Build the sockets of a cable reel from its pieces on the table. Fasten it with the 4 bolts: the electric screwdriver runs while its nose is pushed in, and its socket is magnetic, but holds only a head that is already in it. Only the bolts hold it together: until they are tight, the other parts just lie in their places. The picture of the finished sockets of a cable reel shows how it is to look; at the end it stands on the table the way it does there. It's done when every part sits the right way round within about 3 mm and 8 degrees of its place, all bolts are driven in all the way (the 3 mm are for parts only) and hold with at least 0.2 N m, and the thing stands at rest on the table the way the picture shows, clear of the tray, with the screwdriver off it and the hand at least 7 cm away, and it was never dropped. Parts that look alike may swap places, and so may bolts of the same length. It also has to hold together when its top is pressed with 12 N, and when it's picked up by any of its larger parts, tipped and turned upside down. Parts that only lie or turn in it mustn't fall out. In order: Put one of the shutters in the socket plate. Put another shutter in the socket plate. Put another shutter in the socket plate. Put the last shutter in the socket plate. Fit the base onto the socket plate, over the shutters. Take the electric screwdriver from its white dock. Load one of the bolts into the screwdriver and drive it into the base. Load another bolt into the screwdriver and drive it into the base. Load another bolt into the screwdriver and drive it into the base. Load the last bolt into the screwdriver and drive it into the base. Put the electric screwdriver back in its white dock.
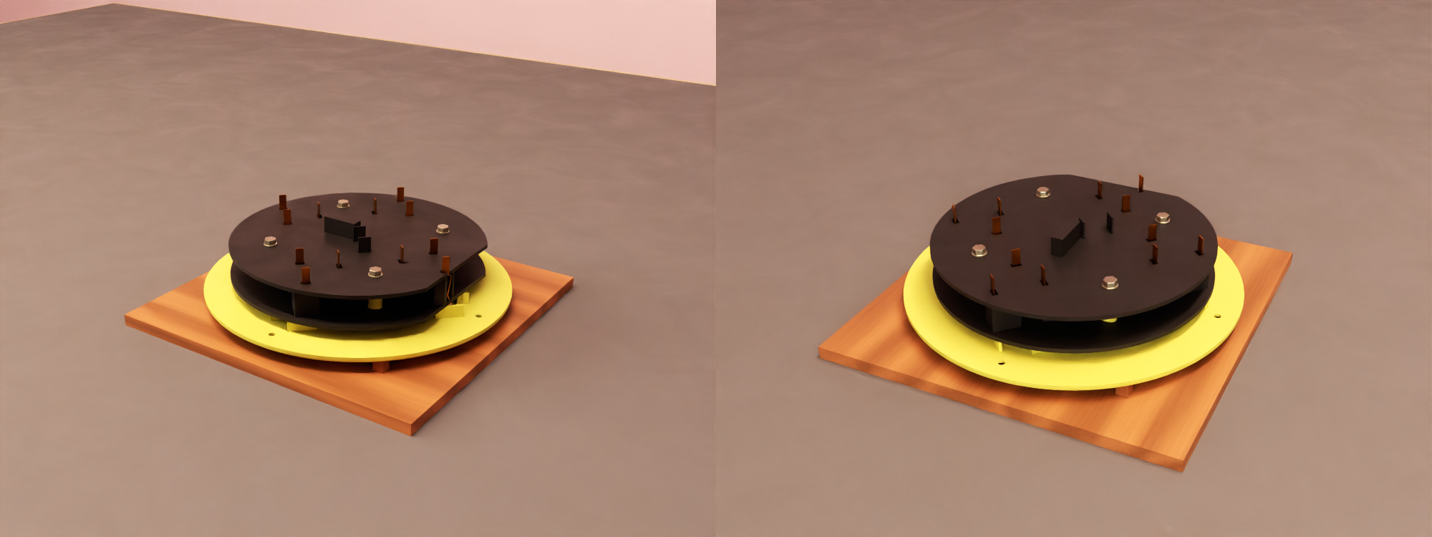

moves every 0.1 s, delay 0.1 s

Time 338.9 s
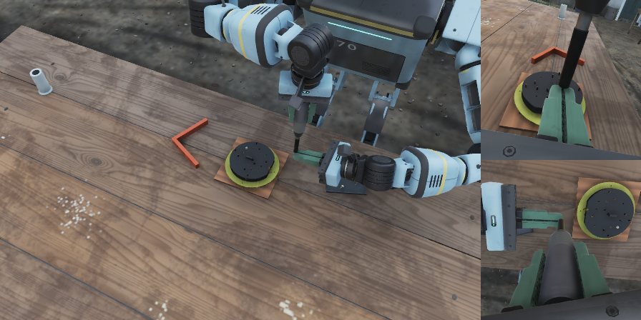C555 R527699416500600500400500509031e474661470 L527734417412521543544500590002e651728407

R500499500500483500500
R500500500500489500500
R500499500500500500500
R500499500500506500500
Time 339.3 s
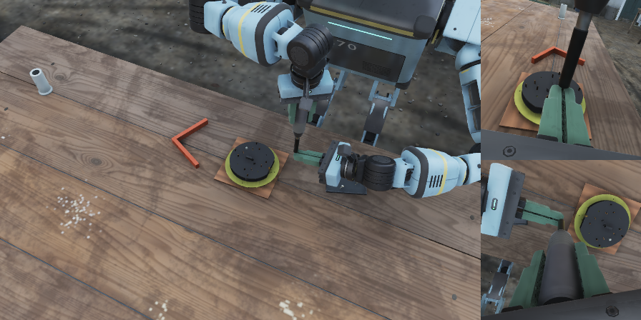C555 R527699416500600500401500486031e474659470 L527734417413522543544500590002e651726406

R500499500500507500500
R500499500500506500500
hold
R500498500
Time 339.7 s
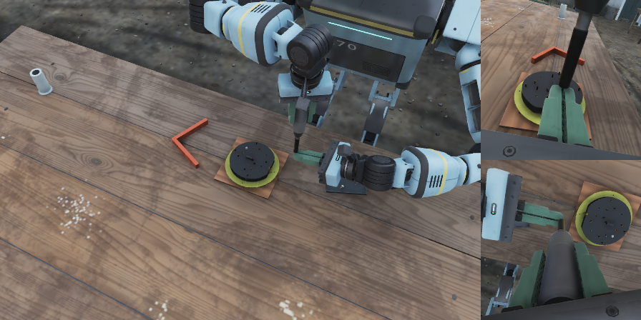C555 R527699416500600500400500495031e474659470 L527734417413522543544500590002e651726406

hold
R500498500 L500500500
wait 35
L500501500499500499514
L500501500499500499510
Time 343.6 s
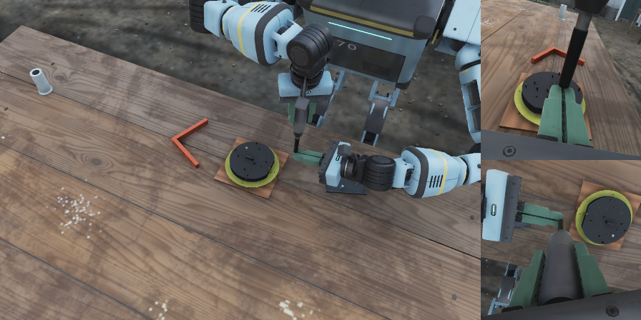C555 R527698416500600500400500496031e474659470 L527734417413522543544500590002e651726406

hold
hold
R500498501 L501499500
R499496501 L502499499
R496497501 L502500499499500499500
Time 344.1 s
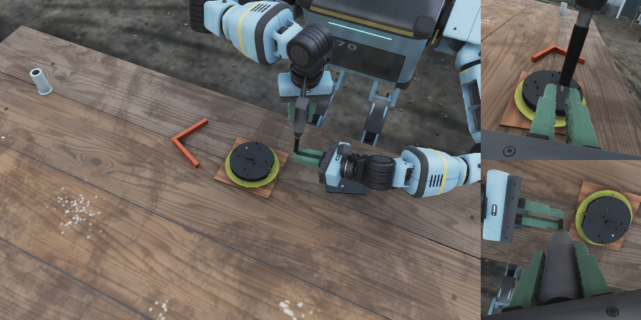C555 R527698416500600500400500496031e474659470 L527734417413523543544500590012e651726406

R490502501 L499503502498502497500
R482510502 L492508507496504495500
R472520504 L482514512494506492500
R465528506 L473518517493508489500
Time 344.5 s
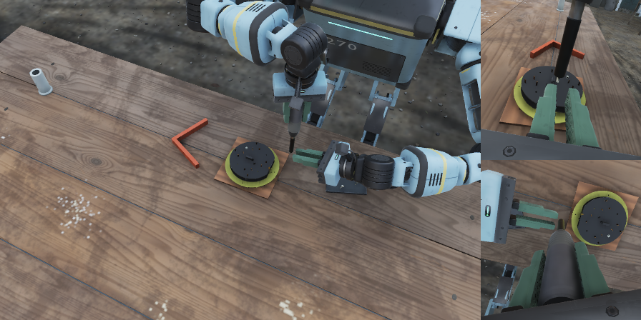C555 R523699416500600500400500496031e471660472 L526736418415528545547501588012e649724405

R463533506 L466521522492509488500
R467533505e480516518 L465524524491510488488
R475529504 L470524521492509489500
R483523504 L476522516494507491500
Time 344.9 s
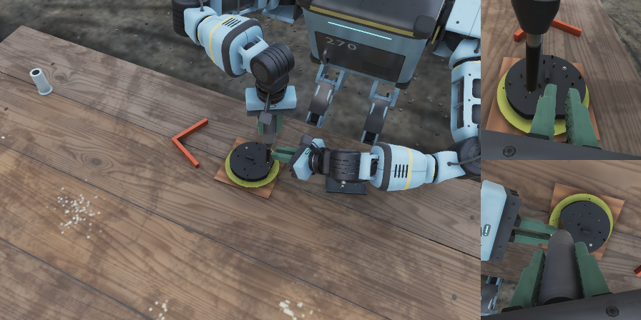C555 R508713419500600500400500496031e461668480 L512745427428547552559502581006e629720402

R491518503 L484521512497505493500
R497511500 L490516507498503496500
R500507499 L496510502
R501503500 L500506500
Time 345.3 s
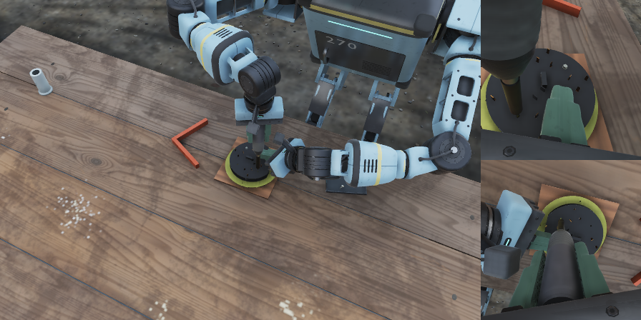C555 R503722419500600500400500496031e458672483 L504754432438557554566500575000e615719405

hold
hold
R500499500
hold
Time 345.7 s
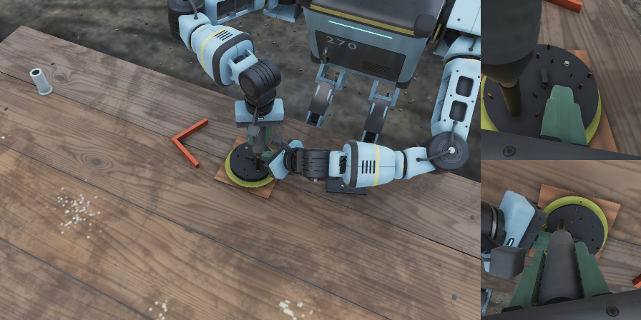C555 R503723419500600500400500496031e458673483 L504755432438557554566500575000e615720405

L500500500500501500500
hold
hold
hold
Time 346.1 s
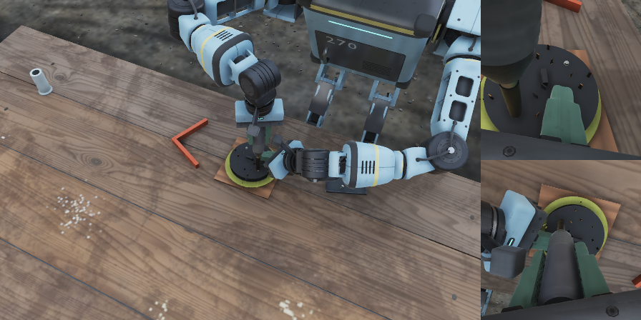C555 R503723419500600500400500496031e458673483 L504755432439557555566500575000e615720406

hold
hold
hold
hold
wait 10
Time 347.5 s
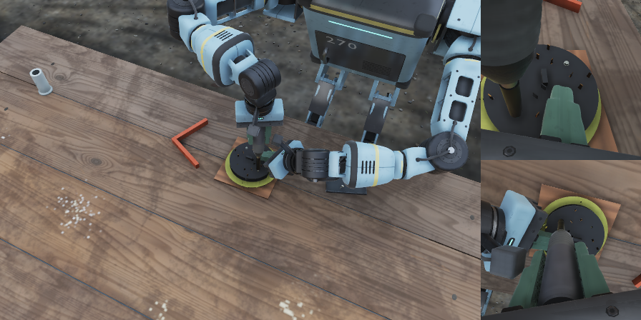C555 R503723419500600500400500496031e458673482 L504755432439557555566500575000e615720406

hold
hold
hold
hold
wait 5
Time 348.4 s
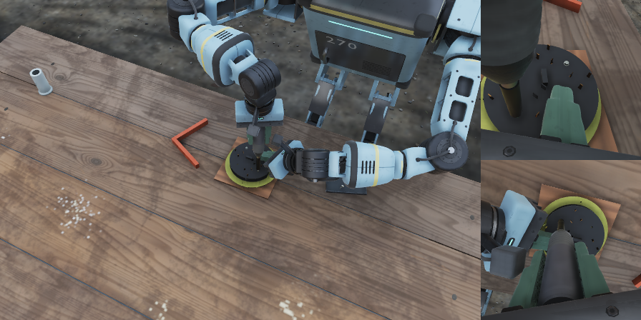C555 R503723419500600500400500496031e458673482 L504755432439557555566500575000e615720406

hold
hold
hold
hold
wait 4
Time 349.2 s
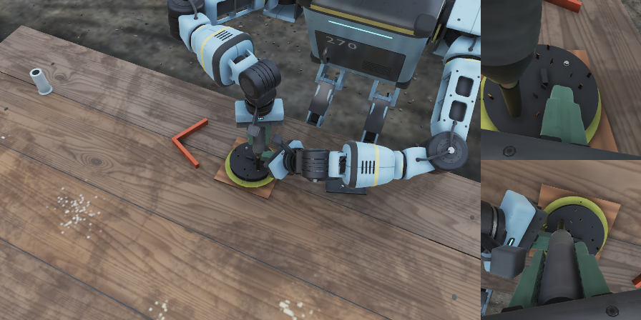C555 R503723419500600500400500496031e458673482 L504755432439557555566500575000e615720406

hold
hold
hold
hold
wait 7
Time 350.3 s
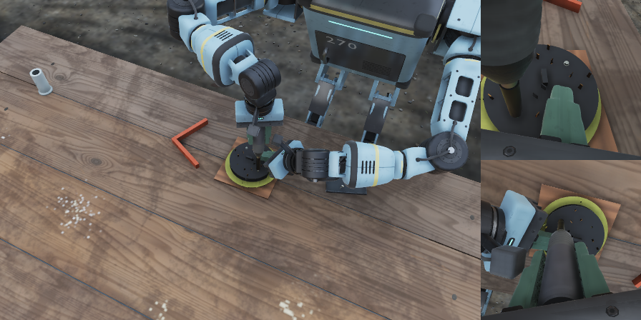C555 R503723419500600500400500496031e458673482 L504755432439557555566500575000e615720406

hold
hold
hold
hold
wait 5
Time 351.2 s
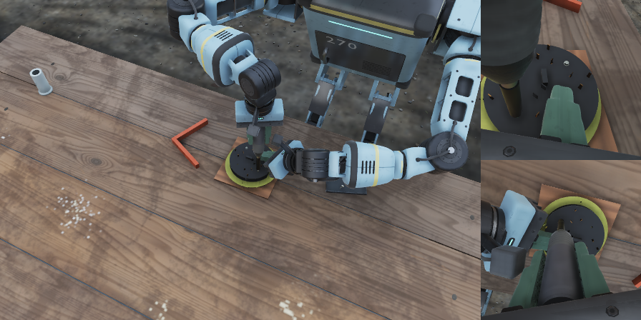C555 R503723419500600500400500496031e458673482 L504755432439557555566500575000e615720406

hold
hold
hold
hold
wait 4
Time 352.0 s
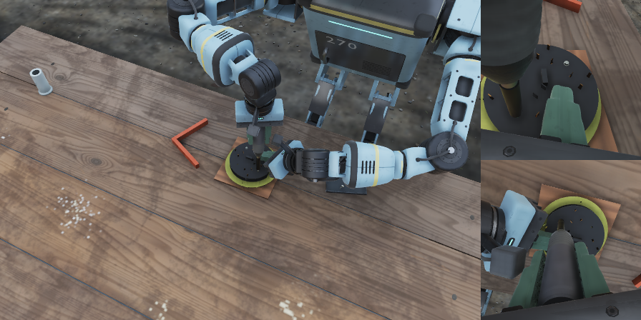C555 R503723419500600500400500496031e458673482 L504755432439557555566500575000e615720406

R500500500 L500501500
R500501500 L500502500
R500502501 L500504500
R500502501 L500504500
R500503500 L500505500
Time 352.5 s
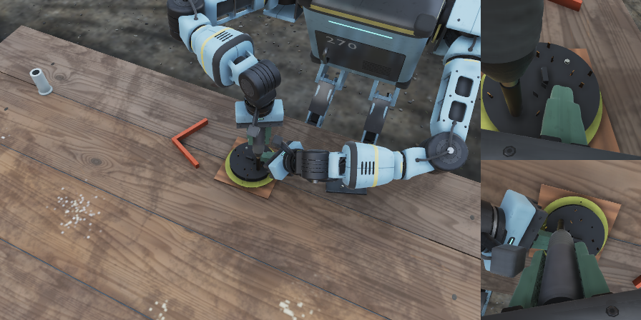C555 R503724420500600500400500496031e458673483 L504757432439557555566500575000e615720406

R500502500 L500504499500499500500e501500498
R500501500 L501505499
L501506499
L501506500
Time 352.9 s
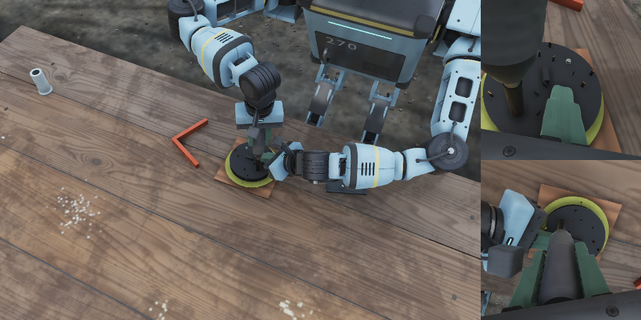C555 R503725420500600500400500496031e458674483 L504757432438556554566500575000e615720405

hold
hold
hold
hold
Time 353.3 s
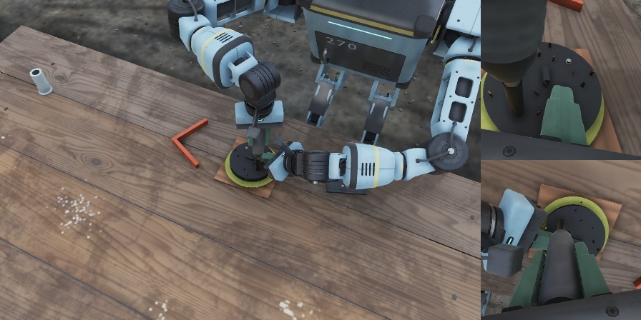C555 R503725420500600500400500496031e458674483 L504757432437556554566500575000e615721406

R500500500
R500502500
R500504500
R500505500
R500506500
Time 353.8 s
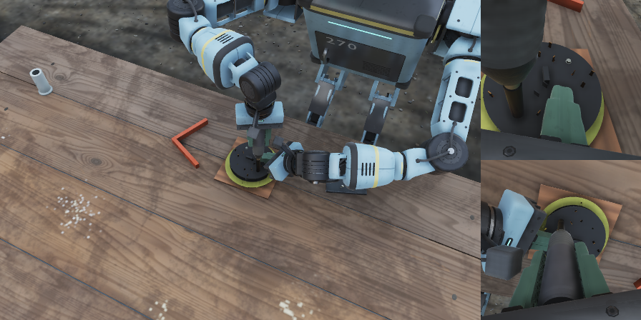C555 R503726420500600500400500496031e458674483 L504757432437556554566500575000e615721406

R500507500
R500507500
hold
hold
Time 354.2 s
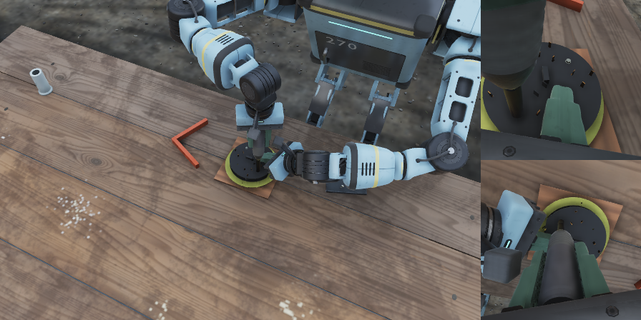C555 R503727420499600499400499496031e458675483 L504757432437556554566500575000e615721406

hold
R500506500
hold
hold
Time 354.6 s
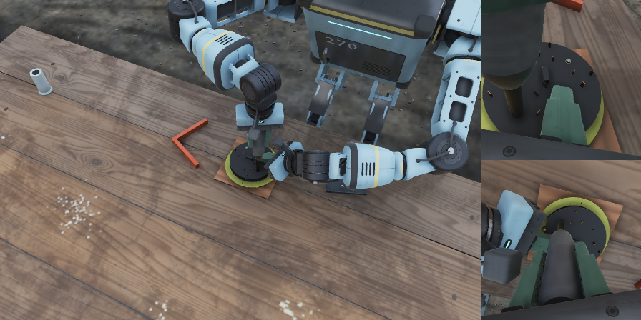C555 R503727420499600499400499496031e458675482 L504757432437556554566500575000e615721406

hold
hold
hold
hold
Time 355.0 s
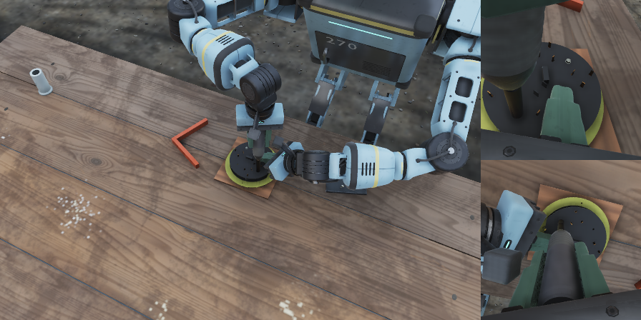C555 R503727420499600499400499496031e458675482 L504757432437556554566500575000e615721406

hold
hold
R500506500
hold
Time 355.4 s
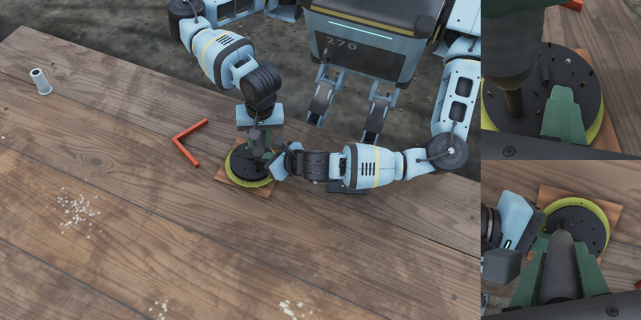C555 R503727420499600499400499496031e458675482 L504757432437556554566500575000e615721406

hold
hold
hold
hold
